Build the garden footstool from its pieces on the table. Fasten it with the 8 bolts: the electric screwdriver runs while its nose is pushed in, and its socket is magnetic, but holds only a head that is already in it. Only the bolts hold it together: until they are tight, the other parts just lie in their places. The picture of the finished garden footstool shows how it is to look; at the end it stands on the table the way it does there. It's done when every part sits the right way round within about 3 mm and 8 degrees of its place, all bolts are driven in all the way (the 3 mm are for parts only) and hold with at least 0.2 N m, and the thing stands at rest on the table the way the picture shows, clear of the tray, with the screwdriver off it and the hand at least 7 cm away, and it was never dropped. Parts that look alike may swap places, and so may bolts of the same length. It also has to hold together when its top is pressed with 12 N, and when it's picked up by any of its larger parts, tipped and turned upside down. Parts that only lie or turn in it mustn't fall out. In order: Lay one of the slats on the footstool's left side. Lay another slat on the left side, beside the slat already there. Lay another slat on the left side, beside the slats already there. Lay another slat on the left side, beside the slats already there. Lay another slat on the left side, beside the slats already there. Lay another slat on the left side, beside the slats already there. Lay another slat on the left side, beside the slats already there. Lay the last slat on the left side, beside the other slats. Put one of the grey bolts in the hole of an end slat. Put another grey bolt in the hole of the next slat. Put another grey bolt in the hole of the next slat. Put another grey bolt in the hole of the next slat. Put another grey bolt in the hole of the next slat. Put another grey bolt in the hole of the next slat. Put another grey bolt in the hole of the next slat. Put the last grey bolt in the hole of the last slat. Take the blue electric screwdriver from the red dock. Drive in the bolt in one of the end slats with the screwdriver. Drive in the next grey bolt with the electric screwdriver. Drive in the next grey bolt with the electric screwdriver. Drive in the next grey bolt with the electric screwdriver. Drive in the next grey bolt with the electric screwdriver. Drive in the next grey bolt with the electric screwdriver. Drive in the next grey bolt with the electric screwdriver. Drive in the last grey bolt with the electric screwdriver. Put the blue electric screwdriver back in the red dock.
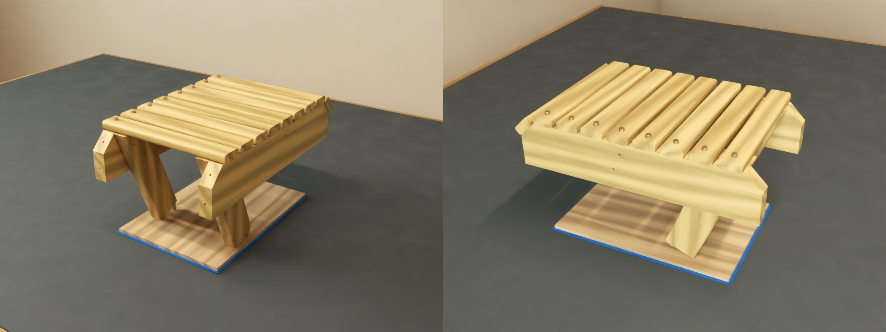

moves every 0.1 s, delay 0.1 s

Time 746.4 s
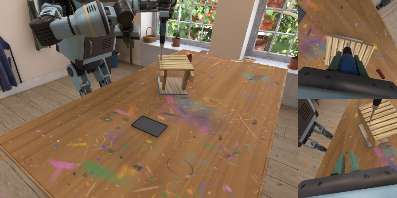C530 R479566490506578562600499491015e402540443 L521560533499600499498501600036e533524607

Le500491503
L500499501
L500500501
hold
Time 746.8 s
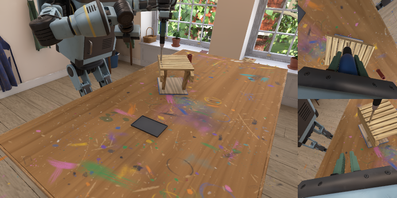C530 R479566490506578562600499491015e402540443 L521560533499600499498501600036e533522608

L500501500
L500502500
L500499500
hold
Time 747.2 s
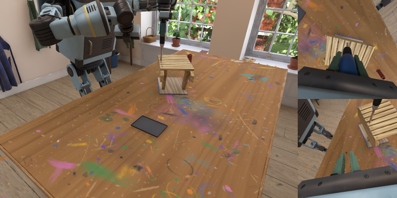C530 R479566490506578562600499491015e402540443 L521560533499600499498501600036e533522608

hold
hold
hold
hold
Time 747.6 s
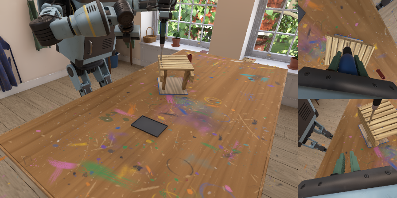C530 R479566490506578562600499491015e402540443 L521560533499600499498501600036e533522608

hold
hold
hold
L500501500
L500502500
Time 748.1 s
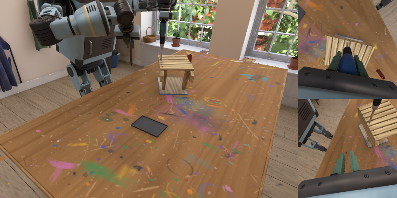C530 R479566490506578562600499491015e402540443 L521560533499600499498501600036e533522608

L500503500
L500505500
L500505500
hold
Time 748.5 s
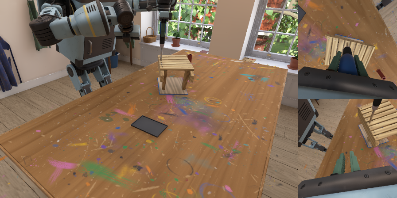C530 R479566490506578562600499491015e402540443 L521561533499600499498501600036e533523608

L500504501
hold
hold
hold
